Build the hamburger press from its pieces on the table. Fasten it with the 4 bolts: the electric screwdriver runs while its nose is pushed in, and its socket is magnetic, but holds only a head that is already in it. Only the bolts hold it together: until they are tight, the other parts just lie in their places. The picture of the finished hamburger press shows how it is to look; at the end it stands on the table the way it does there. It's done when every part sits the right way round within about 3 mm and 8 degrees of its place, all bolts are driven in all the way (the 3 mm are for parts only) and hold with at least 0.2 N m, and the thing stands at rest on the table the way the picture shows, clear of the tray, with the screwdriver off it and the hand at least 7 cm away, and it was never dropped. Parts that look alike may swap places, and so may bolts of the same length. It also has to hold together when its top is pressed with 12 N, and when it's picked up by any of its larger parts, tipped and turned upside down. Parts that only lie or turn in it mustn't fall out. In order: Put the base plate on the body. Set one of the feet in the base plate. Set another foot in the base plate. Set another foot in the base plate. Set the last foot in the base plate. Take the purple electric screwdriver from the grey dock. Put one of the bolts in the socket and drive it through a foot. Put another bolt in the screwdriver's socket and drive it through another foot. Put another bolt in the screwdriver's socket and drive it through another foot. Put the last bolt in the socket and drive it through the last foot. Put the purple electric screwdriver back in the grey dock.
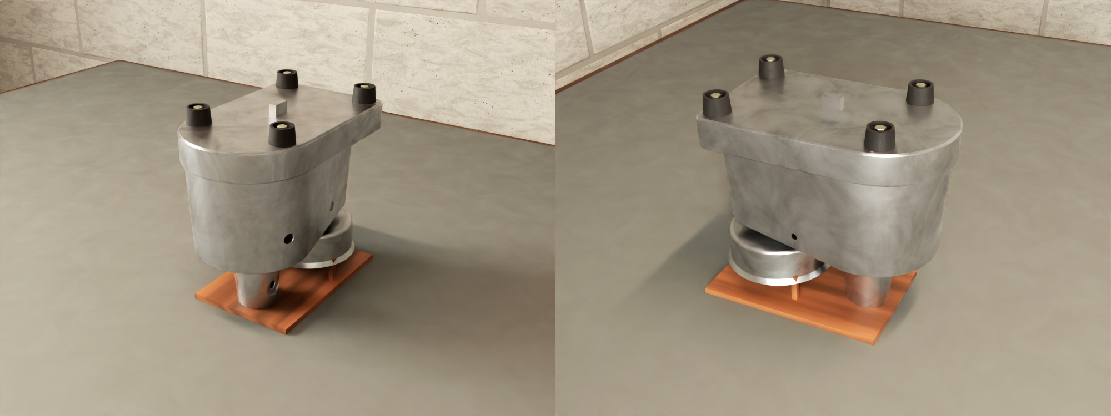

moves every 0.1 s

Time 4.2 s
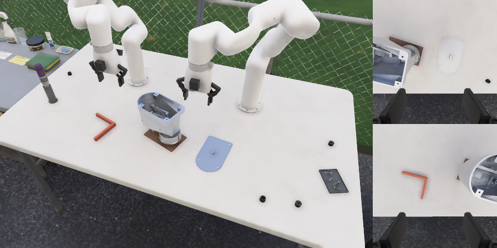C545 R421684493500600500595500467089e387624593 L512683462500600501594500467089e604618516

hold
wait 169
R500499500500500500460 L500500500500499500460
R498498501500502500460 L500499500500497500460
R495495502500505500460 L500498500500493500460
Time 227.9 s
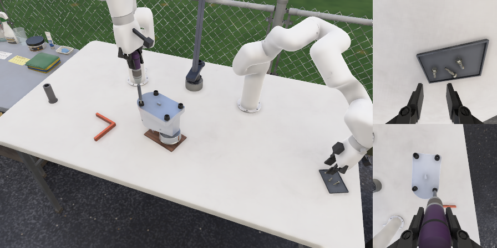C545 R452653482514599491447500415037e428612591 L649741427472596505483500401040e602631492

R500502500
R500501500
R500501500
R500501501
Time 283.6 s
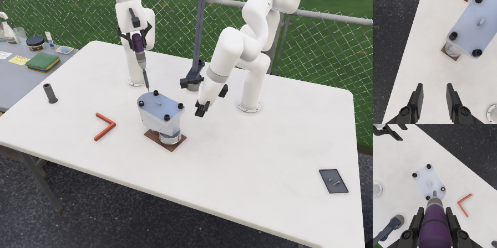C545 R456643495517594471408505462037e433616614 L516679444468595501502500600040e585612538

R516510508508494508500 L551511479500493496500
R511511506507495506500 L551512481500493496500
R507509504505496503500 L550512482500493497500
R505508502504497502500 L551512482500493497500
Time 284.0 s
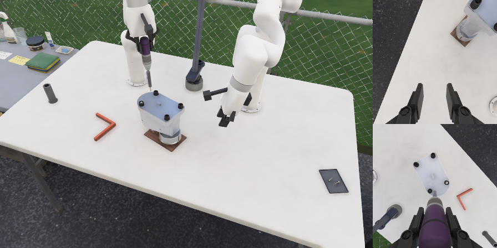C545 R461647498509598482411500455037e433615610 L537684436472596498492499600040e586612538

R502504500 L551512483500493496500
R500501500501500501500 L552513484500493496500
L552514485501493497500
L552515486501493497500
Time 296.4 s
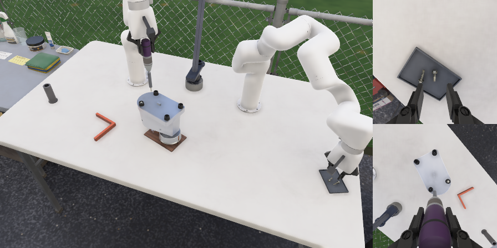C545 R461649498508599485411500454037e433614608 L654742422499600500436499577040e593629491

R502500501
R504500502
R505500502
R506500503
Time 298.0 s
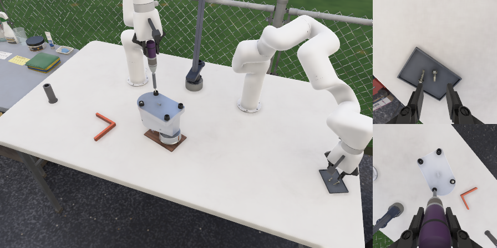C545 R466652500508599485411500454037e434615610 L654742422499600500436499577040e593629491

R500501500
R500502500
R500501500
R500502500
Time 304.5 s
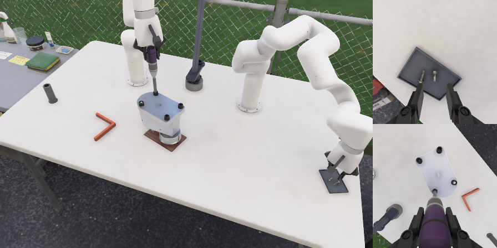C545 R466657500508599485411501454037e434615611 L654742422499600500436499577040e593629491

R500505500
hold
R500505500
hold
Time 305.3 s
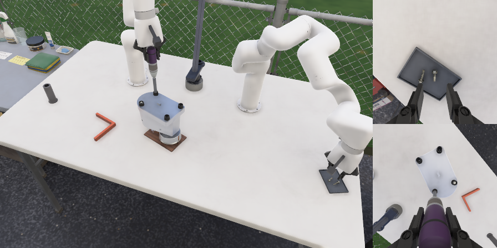C545 R466658500508599485411501454037e434615611 L654742422499600500436499577040e593629491

R499505500
hold
hold
R500505500
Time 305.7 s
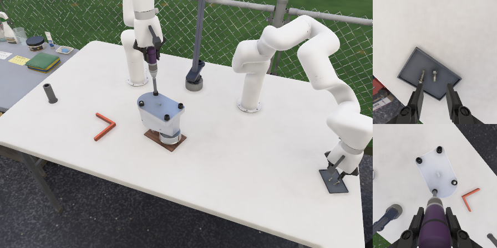C545 R466658500509599485411501454037e434615611 L654742422499600500436499577040e593629491

hold
R500505500
hold
R500505500
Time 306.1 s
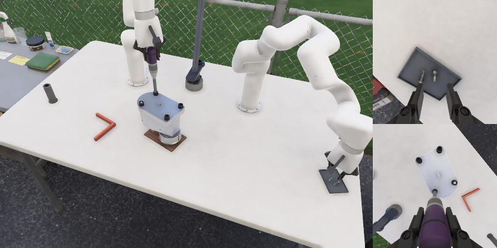C545 R466658500508599485411501454037e434615611 L654742422499600500436499577040e593629491

hold
R500505500
hold
hold
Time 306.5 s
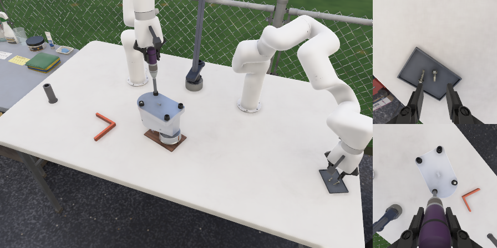C545 R466659500508599485411501454037e434615611 L654742422499600500436499577040e593629491

R499505500
hold
R499505500
R500505500
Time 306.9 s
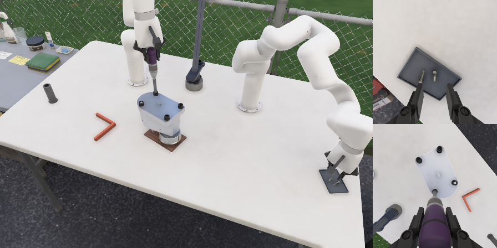C545 R466659500509599485411501454037e434615611 L654742422499600500436499577040e593629491

hold
hold
hold
hold
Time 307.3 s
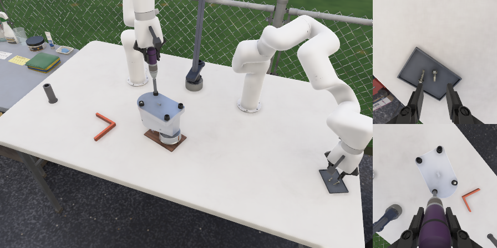C545 R466659500508599485411501454037e434615611 L654742422499600500436499577040e593629491

hold
hold
Re490499499
hold
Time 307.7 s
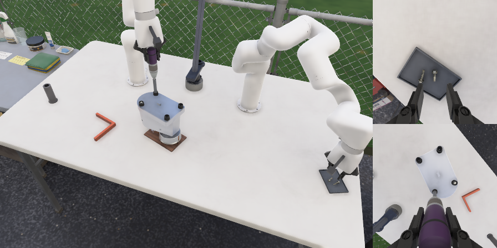C545 R466659500508599485411500454037e432615611 L654742422499600500436499577040e593629491

R499506499
hold
R500505500
hold
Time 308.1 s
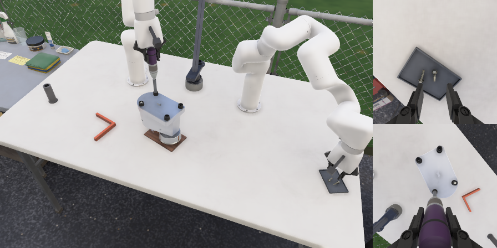C545 R466659500508599485411501454037e431615610 L654742422499600500436499577040e593629491

hold
hold
hold
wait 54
L500500500500500500472
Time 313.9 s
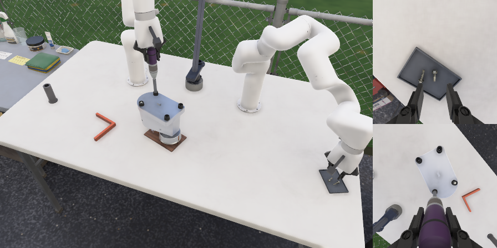C545 R466659500508599485411501454037e431615611 L654742422499600500436499577040e593629491

L500503500
L500506500500499500500
L500510500500498500500
L500510499500497500500
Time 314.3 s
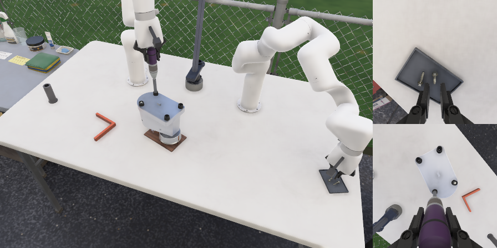C545 R466659500508599485411501454037e431615611 L654745421499600500434499575014e593630490

L500510499
L500509499
L500507500
L500506501
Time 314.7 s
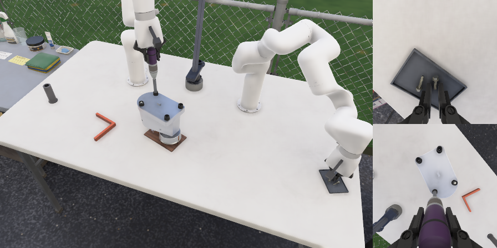C545 R466659500508599485411501454037e431615611 L654748421499600500433499575012e594632488

L500505501
L500505501
L500503500
L499502500
L499502500500500500494
L499502501500500500494
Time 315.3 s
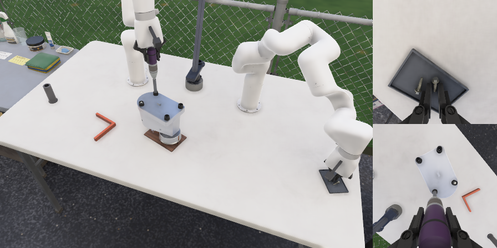C545 R466659500508599485411501454037e431615611 L654750421499600500433500575012e594633487

L499502501500500500494
hold
L499502500500500500494
hold
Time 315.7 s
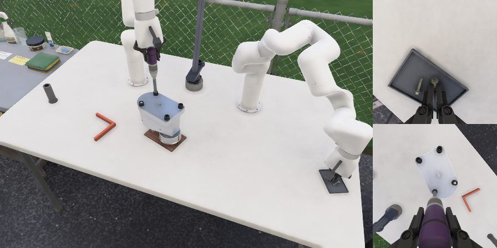C545 R466659500508599485411501454037e431615611 L654750421500600500433500575005e594632487

hold
hold
hold
hold
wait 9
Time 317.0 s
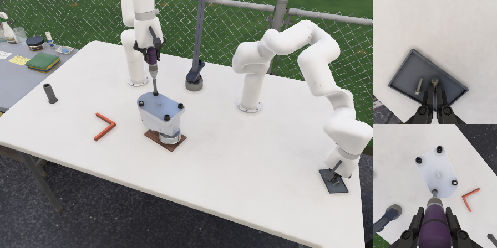C545 R466659500508599485411501454037e431615611 L654750421500600500433500575004e594632487

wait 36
R499504500 L499500500
R499500500 L499496500
R499495500 L499489500
R499490500499500501500 L499480499499501501500
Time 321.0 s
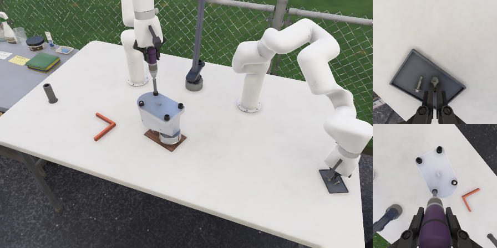C545 R466658500509598485411501454037e431615611 L653747422500600500434500575004e593632488

R498483499497499500500 L496474498499503502500
R493474499492497497500 L487468497498505503500
R486474499488495494500 L477463496498507503500
R477477498483493490500 L466462495497509504500
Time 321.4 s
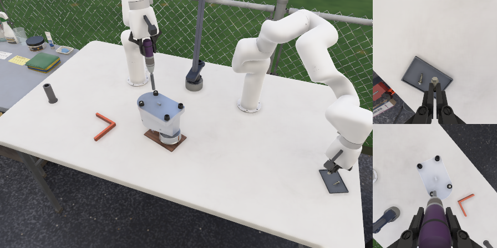C545 R462649499515595473414500450037e430616615 L646733420496600496440500580004e592625496

R471481498480492487500 L459467497498509505500
R468486499479492486500 L454470498497509505500
R470491499480493487500 L452471498497508505500
R475496499483494488500 L449476500498508505500
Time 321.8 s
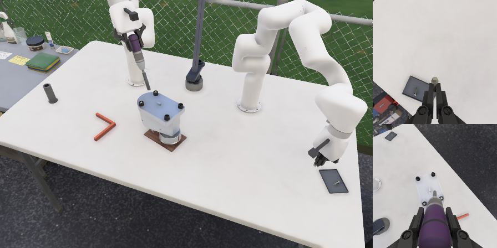C545 R450644499536579451420500440037e425623630 L627721419488599494450500587004e588619508

R481497498486494489500 L448479501498509505500
R487500498489495491500 L448480501498509505500
R491502497491496493500 L447480503498508505500
R497502498493497495500 L447481504498508505500
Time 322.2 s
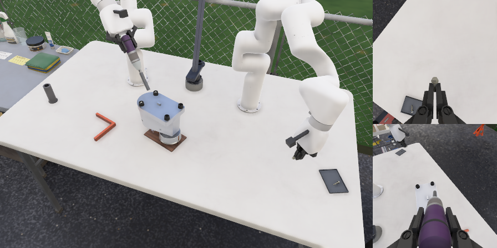C545 R445645498548567443424500435037e419628636 L605713420481598492461500592004e586615518

R499502499496499497500 L448481506498508506500
L446481507498509506500
R500499500499500499500 L446482508499508505500
L445483510499508505500
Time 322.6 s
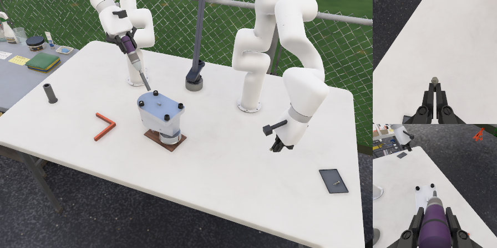C545 R445645497550564442424500434037e417629637 L583705423473596493473500596004e585613527

L447484511499508505500
L449486512499508506500
L447487513499509506500
L446488514499509506500
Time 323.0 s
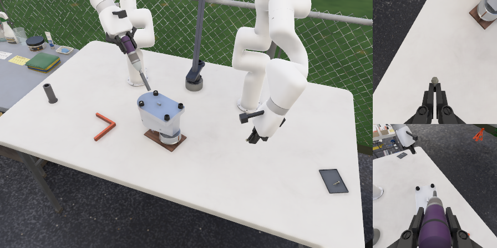C545 R445645497550564442424500434037e417629637 L561699428465594495485500599004e585612533

L447487514499508505500
L447489516500508505500
L446488517500508505500
L447489518500508506500
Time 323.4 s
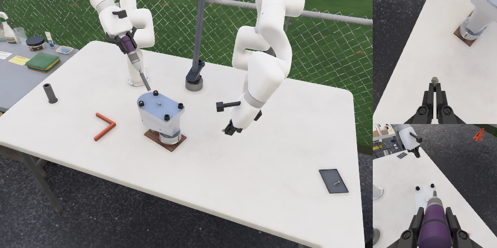C545 R445645497550564442424500434037e417629637 L539694435458591499496499600004e585612537

L447488519500508506500
L448490520500509506500
L449492522500509506500
L450493523500508506500
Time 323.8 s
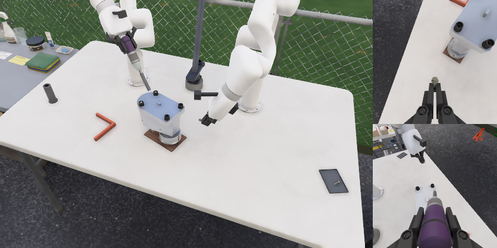C545 R445645497550564442424500434037e417629637 L517691443451587504508500600004e584612537

L450494525500508505500
L450494526501509506500
L450495527501509506500
L452495527501509506500
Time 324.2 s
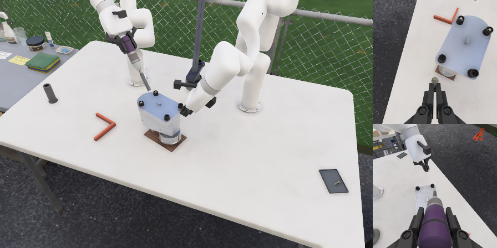C545 R445645497550564442424500435037e417629637 L497688454446583512521500598004e583612536

L451496529501509506500
L456496528502508506500
L461496525501508505500
L469498522501507505500
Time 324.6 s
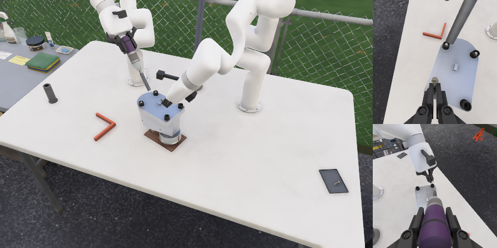C545 R445645497550564442424500435037e417629637 L479687465442579520532500595004e579613534

L474500519502507505500
L480501514502506504500
L485502510501505503500
L490502508501504502500
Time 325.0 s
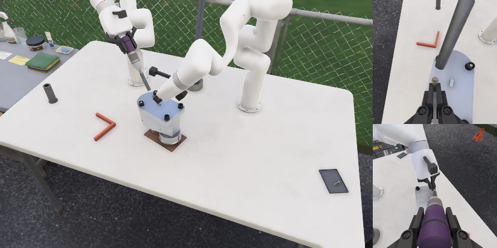C545 R445645497550564442424500435037e417629637 L471688471440575527540500592004e576613531

L495501504500502502500
L498500500500501501500
hold
hold
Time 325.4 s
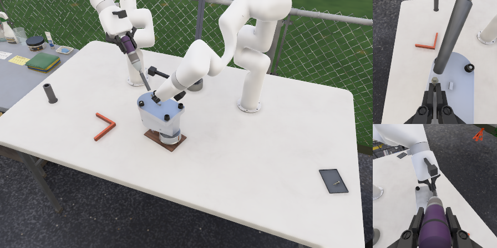C545 R445645497550564442424500434037e417629637 L470688471440575528542500591004e576613530

hold
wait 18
L500498500
L499496501
L497493501
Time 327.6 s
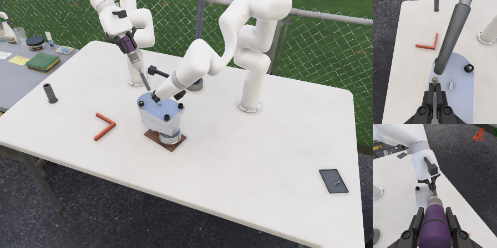C545 R445645497550564442424500434037e417629637 L470687471439575528541500591004e576613531

L497493501
L497493502
L498493502
L498493503
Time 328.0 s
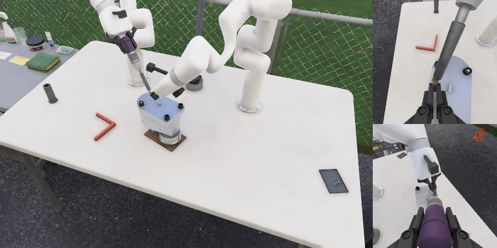C545 R445645497550564442424500434037e417629637 L469684472440575528542500591004e576613531

L499495502
L499497503
L500497504
L501498504
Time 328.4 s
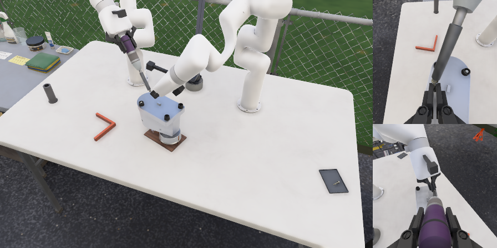C545 R445645498551564442425500434037e417629637 L469683473440575527541500591004e577613532

L501499503
L500499500500508500500
L498499498500517500500
L496499497501522500500
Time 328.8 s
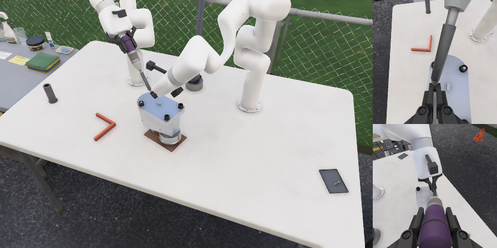C545 R445645498551563442425500434037e417629637 L469683472445575536554500584004e574613529

L496500498501522500500
L496499498501520501500
L496499498500517501500
L498500498500511500500
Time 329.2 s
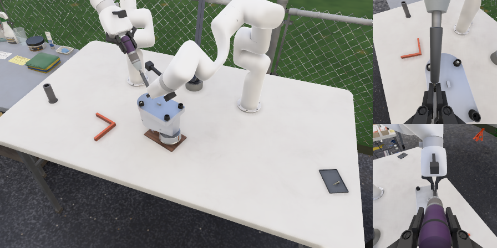C545 R445645497550564442424500434037e417629637 L467683471455575549575500567004e567617519

L499500499
hold
hold
hold
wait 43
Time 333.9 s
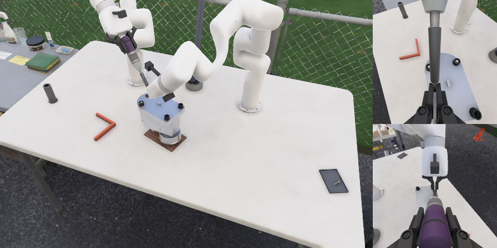C545 R445645497550564442425500434037e417629637 L467683471457575551576500565004e566617517

L500501500500500500514
L500501500500500500512
hold
hold
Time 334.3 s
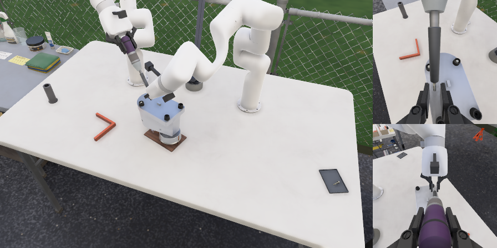C545 R445645497550564442424500435037e417629637 L467683471457575551576500565018e566617517

L501498499
L503494496
L505491493500498500522
L507491491499494499500
